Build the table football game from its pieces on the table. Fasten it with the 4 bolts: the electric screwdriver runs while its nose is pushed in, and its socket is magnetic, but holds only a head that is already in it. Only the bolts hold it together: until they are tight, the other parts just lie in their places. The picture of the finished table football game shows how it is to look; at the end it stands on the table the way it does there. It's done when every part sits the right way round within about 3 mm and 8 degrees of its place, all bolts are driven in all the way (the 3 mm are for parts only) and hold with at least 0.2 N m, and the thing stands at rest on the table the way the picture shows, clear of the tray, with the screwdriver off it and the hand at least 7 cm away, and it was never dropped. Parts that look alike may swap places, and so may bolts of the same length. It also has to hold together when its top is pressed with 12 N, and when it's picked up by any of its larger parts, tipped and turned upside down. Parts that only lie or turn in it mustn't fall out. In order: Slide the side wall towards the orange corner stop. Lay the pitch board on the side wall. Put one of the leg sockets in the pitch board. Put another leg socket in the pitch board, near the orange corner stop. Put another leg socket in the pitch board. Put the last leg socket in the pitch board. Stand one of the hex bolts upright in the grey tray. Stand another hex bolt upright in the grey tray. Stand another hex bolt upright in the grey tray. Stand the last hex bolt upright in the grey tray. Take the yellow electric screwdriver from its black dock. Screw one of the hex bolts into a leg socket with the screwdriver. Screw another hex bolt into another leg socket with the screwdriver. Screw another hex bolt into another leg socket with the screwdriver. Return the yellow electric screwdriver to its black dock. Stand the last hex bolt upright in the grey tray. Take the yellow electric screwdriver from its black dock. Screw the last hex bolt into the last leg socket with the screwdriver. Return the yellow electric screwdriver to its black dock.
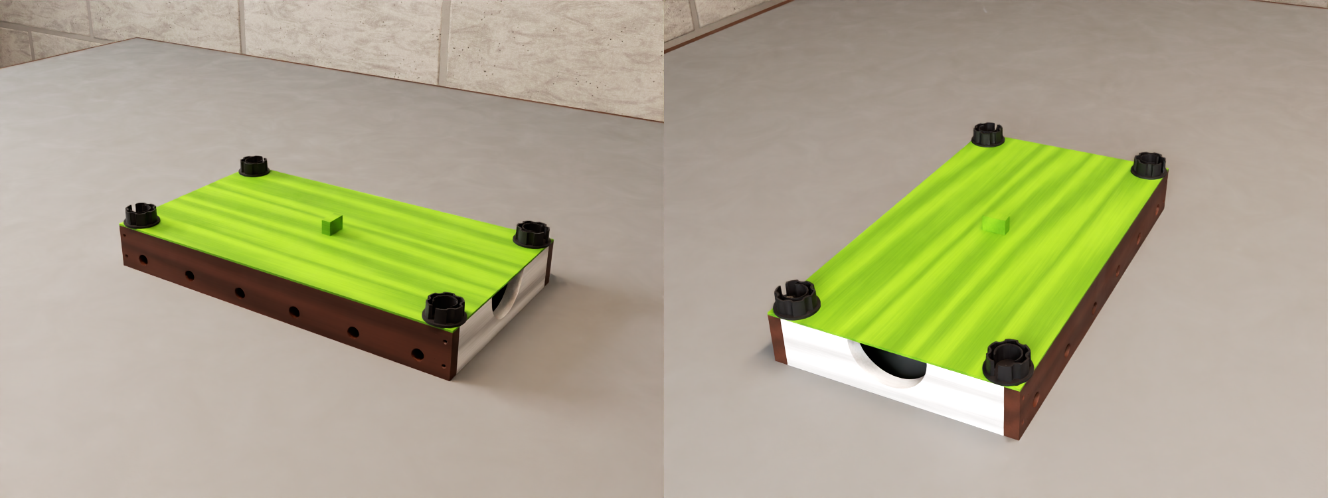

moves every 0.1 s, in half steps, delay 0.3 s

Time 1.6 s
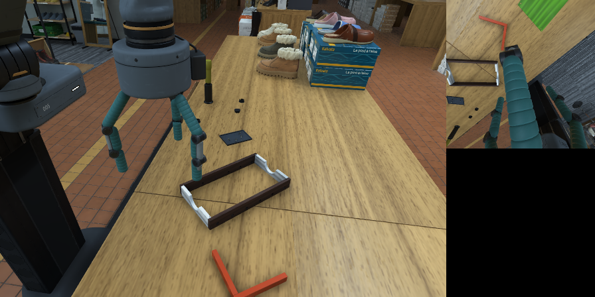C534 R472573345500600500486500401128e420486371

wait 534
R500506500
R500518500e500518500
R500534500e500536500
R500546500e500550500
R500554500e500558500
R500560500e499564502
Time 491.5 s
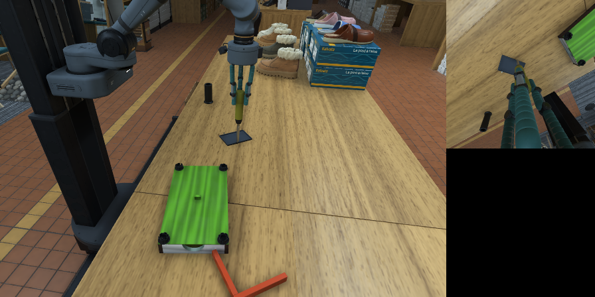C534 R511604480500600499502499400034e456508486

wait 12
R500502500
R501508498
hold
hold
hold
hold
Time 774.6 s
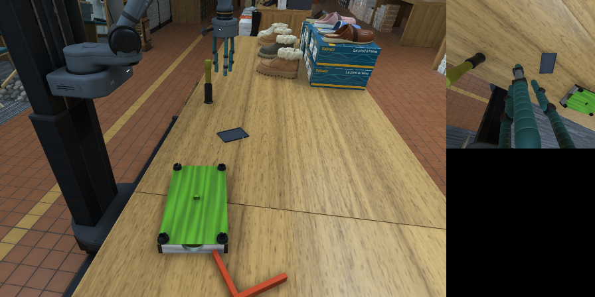C534 R494594539501600500593499464052e444499518

R454498594500518500500
R460504588500516500500
R467506578502514501500
R477506554502510501500
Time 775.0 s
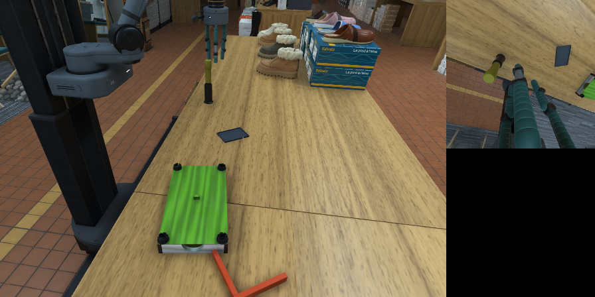C534 R485589559500600500588500452052e438497529

R487504529502506501500
R495502511
R499500504500502500500
hold
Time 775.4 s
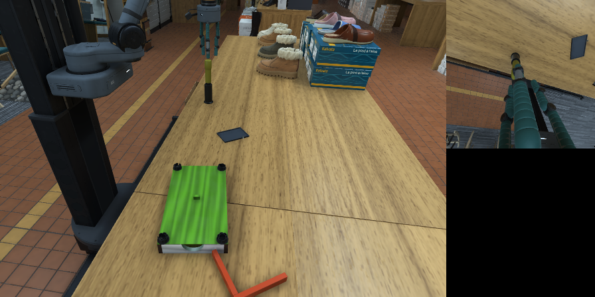C534 R477590575500600499582500443052e436498539

R500500500
hold
hold
hold
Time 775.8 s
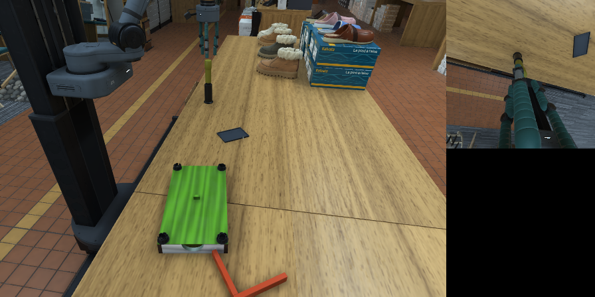C534 R477590577500600499581500441052e435499540

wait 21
R500502500
R500512500
R499524497
R499536497
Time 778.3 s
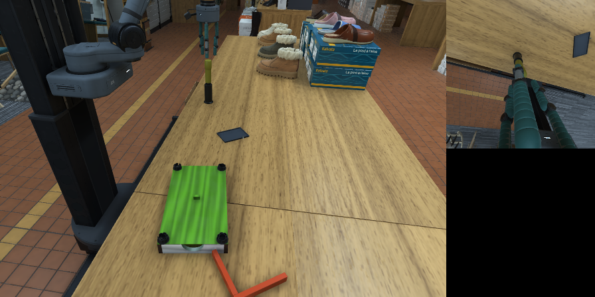C534 R477590577500600500581500441052e435499540

R499544497501500498500
R500550500
R500550500
R501540498
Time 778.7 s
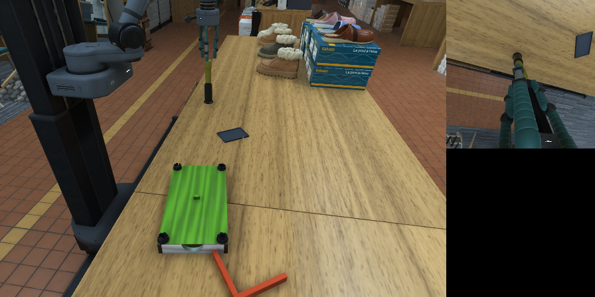C534 R477595577500600499581500441052e436499540

R501526498
R500512500
hold
hold
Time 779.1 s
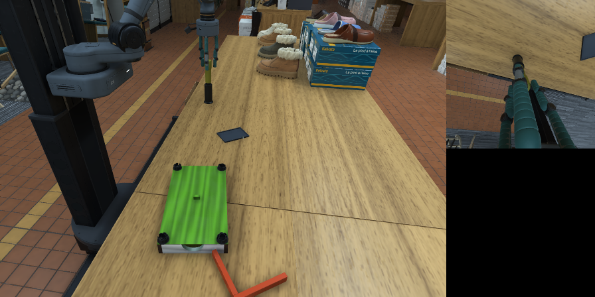C534 R477605576500600499581499441052e439502542

R500500500500500500460
R500500500500500500460
R500500500500500500460
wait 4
R500500500500500500460
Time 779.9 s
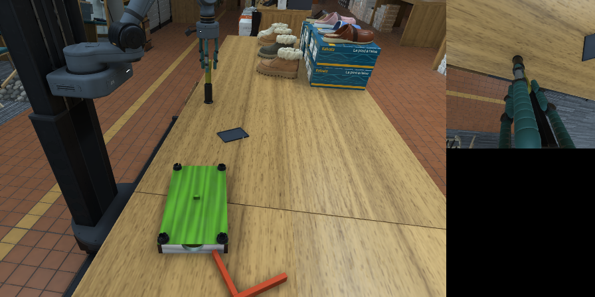C534 R477607576501600500581499441052e439502542

R500500500500500500490
R500500500500500500490
R500500500500500500490
hold
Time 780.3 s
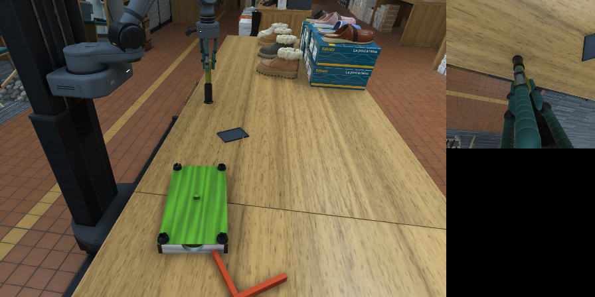C534 R477607576501600500581499441034e439502542

hold
hold
hold
hold
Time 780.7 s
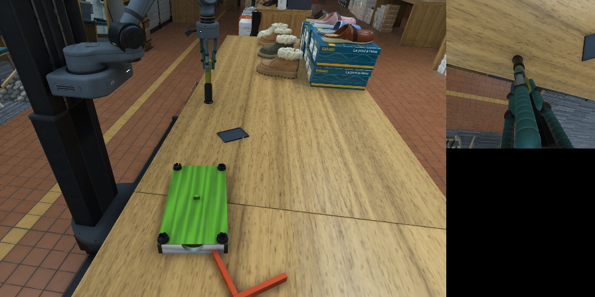C534 R477607576501600500581499441034e439502542

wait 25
R500494500
R500482500
R500462500
R499438502
R499422502
R500416500
R506418487500502500500
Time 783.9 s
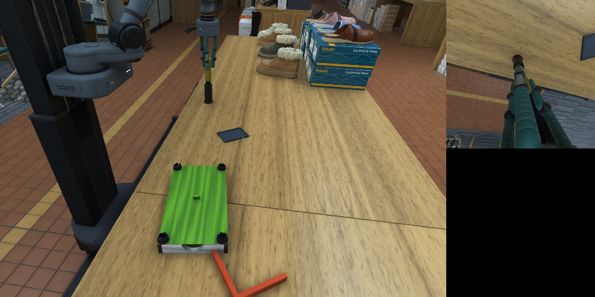C534 R477603576500600500581499441034e438501541

R514422469500506500500
R525444447500510500500
R538476426500514500500
R544500413499518502500
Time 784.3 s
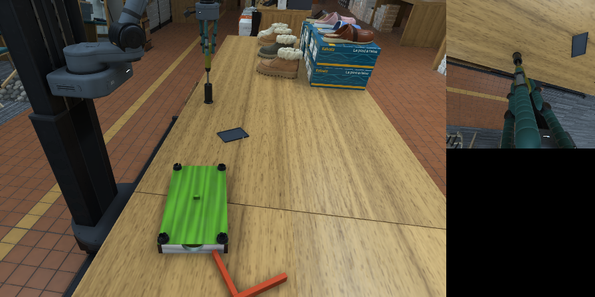C534 R477586576501600500581499441034e434497538

R543508409499518502500
R541512410498518499500
R543516411499518497500
R545522411499518497500
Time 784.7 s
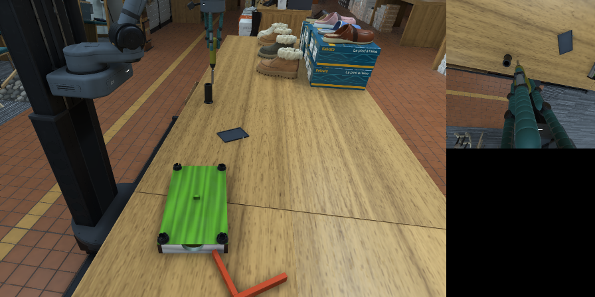C534 R484579561500600500575500433034e436496529

R545524411500516500500
R545522411500516500500
R546518412499516497500
R545520411499518497500
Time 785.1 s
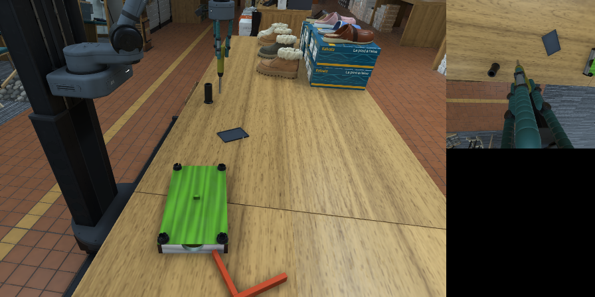C534 R493583542501600500565499424034e440496520

R545524411499518497500
R545526411500516500500
R545526411500516500500
R544526413501518498500
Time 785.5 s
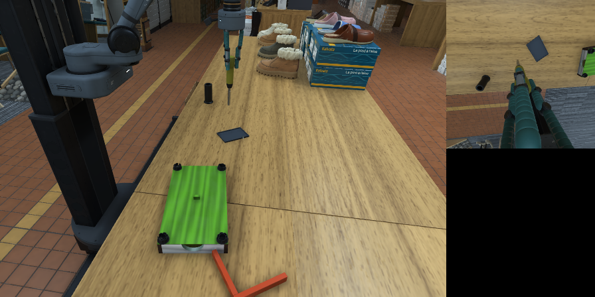C534 R503588523501600499555499416034e447500511

R541524416499518497500
R537522423499516497500
R531522434499512497500
R521522452499508497500
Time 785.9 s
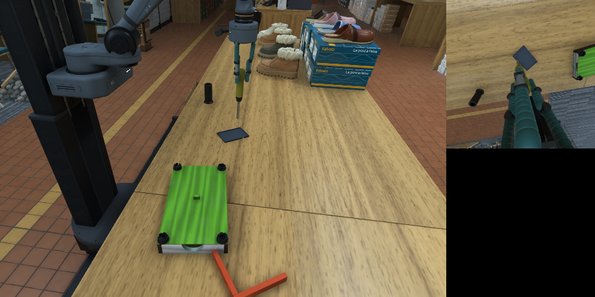C534 R513594504500600500544500410034e456506501

R510522474500506500500
R504516493500502500500
hold
hold
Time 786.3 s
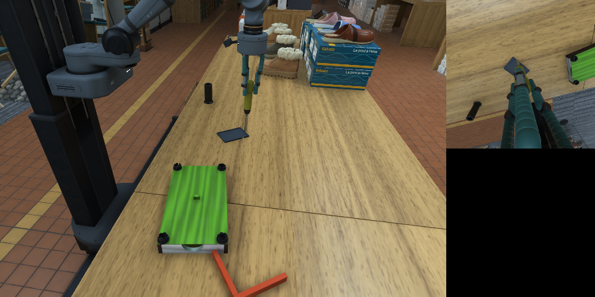C534 R519600489501600499535499406034e462512494

hold
hold
hold
hold
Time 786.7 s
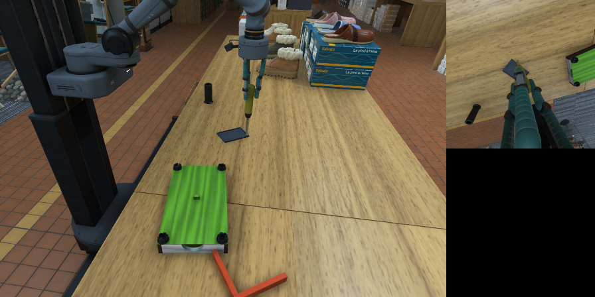C534 R520602488501600499534499406034e463513493

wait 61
R498498499
R493502502
R488504505
R485506508
R487508508
R492506506
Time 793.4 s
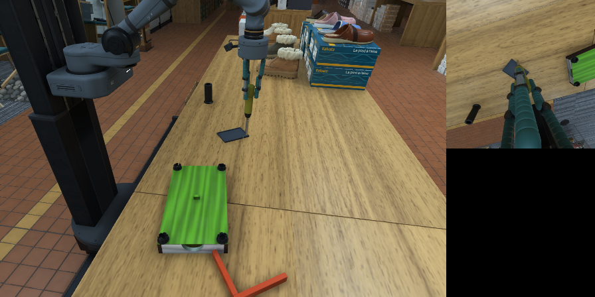C534 R519602488501600499534499406034e462513493

R497504503
hold
hold
hold
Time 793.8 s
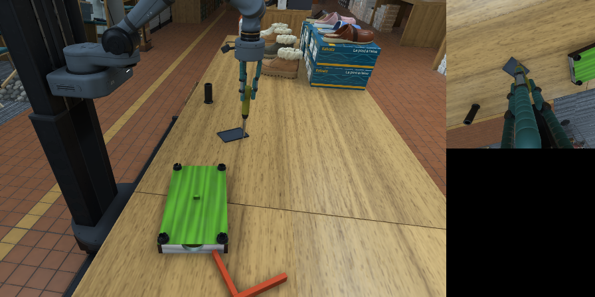C534 R517604490501600499534499406034e461511494

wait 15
R501498498
hold
R501498498
hold
hold
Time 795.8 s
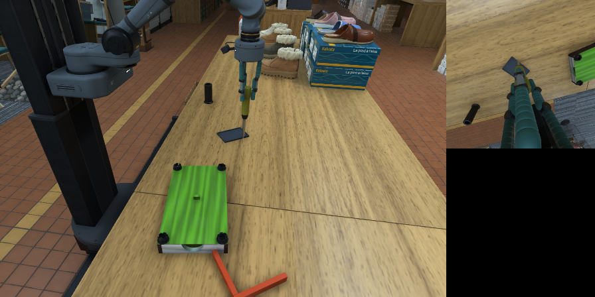C534 R517604490501600499534499406034e461511494

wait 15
R499498502
R499498504
hold
hold
hold
hold
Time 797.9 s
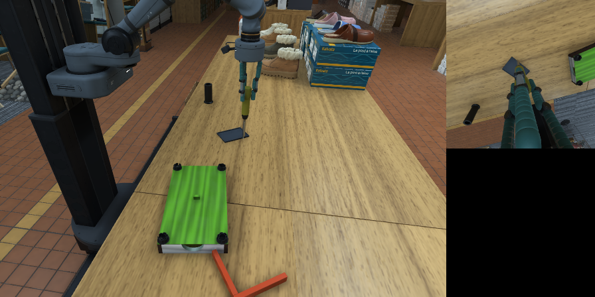C534 R517604490501600499534499406034e461511494

hold
hold
hold
hold
hold
hold
hold
hold
hold
hold
hold
hold
hold
hold
hold
R498498499
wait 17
R500502500
R499506502
R499506502502512501500
R500504500502528501500
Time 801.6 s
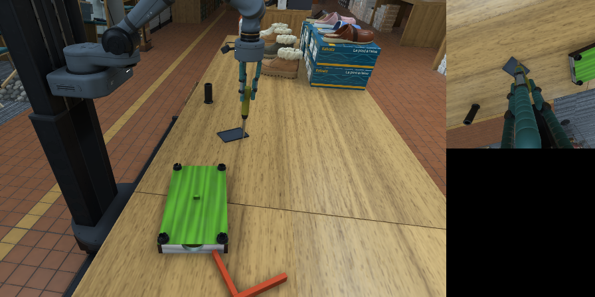C534 R517605490501600499534499406034e461511494

R500504500502538501500
R498504499500540500500
R497502501500540500500
R497502501500540500500
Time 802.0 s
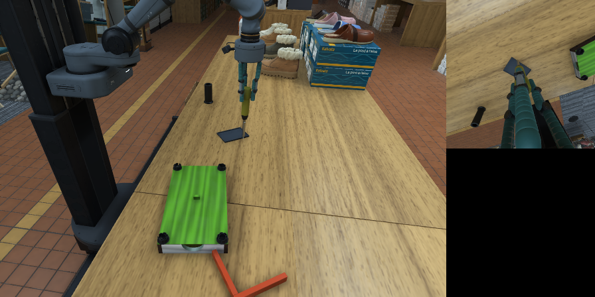C534 R517605490501600499521499402034e461512494

R498504499501540503500
R498504499501540503500
R498504499502540501500
R497504501500540500500
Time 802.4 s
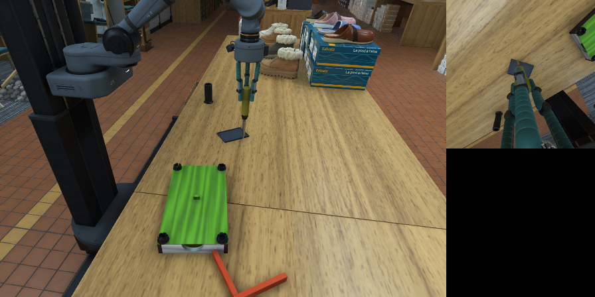C534 R517605490501600499492499400034e461511495

R497504501499540502500
R498504499499540502500
R498504499501528503500
hold
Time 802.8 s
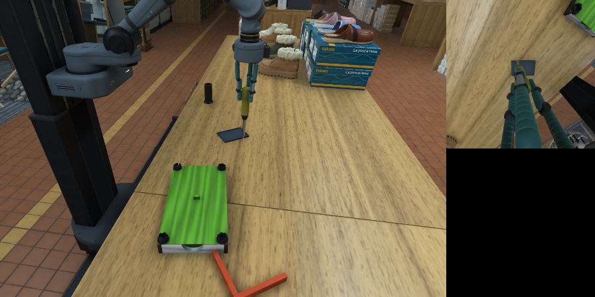C534 R517605490501600499463500407034e461511495

R498504499
hold
hold
hold
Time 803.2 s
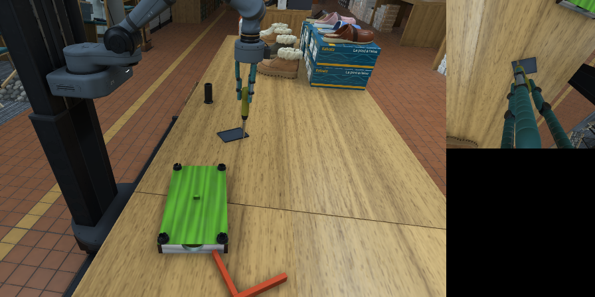C534 R517605490500600499449500414034e462512496

hold
hold
hold
hold
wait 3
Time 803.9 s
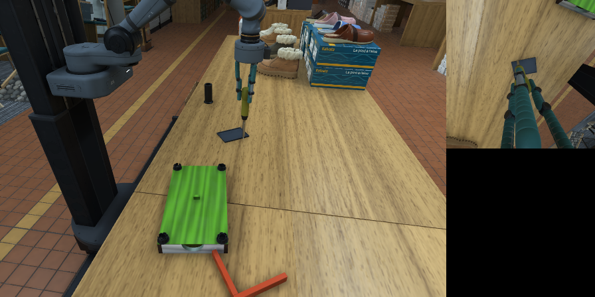C534 R517605490500600499449499414034e462512495

hold
hold
hold
hold
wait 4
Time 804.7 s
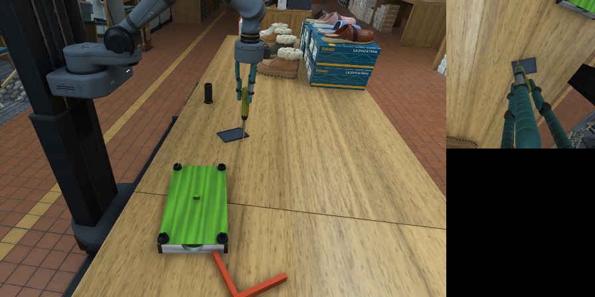C534 R517605490500600499449499414034e462512495

hold
hold
hold
hold
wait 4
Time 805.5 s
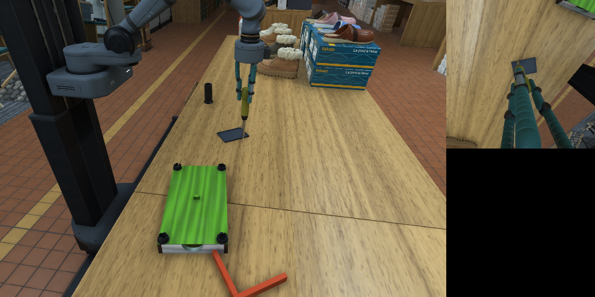C534 R517605490500600499449499414034e462512496

hold
hold
hold
hold
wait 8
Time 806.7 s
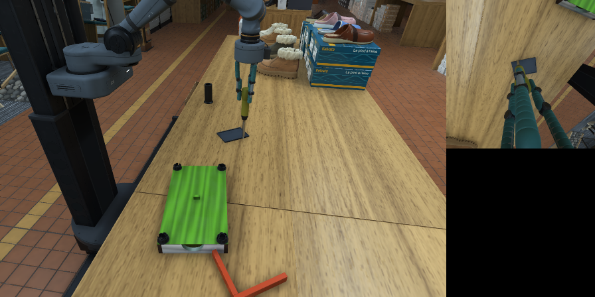C534 R517605490500600499449499414034e462512496

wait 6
R500496500
R500492500
R499486502
R499484502
R499482502
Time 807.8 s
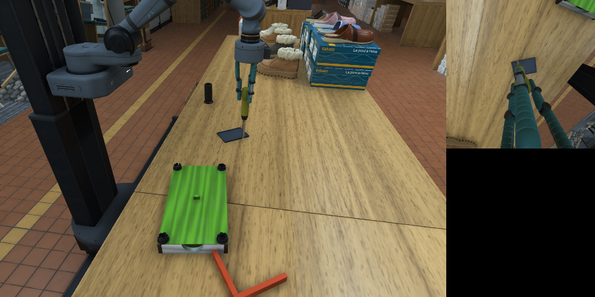C534 R517605490500600499449499414034e462512496

R500482500
R501478496
R499474491
R493470470
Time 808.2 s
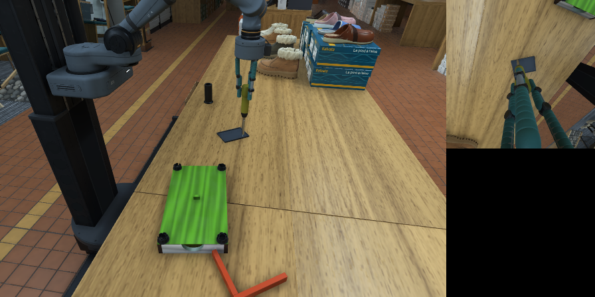C534 R517602490499600500449499414034e461511496

R486466445
R481466421
R479470407
R482478411
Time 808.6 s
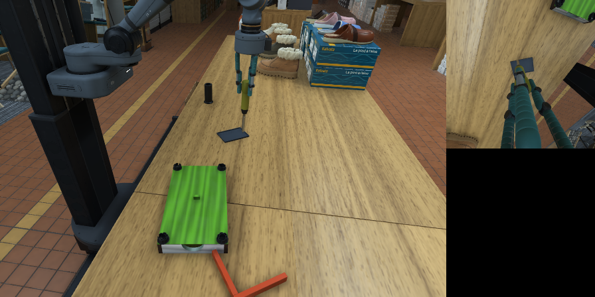C534 R516597486499600499449499414034e460510494

R487480422
R490484445
R495488463
R498492480
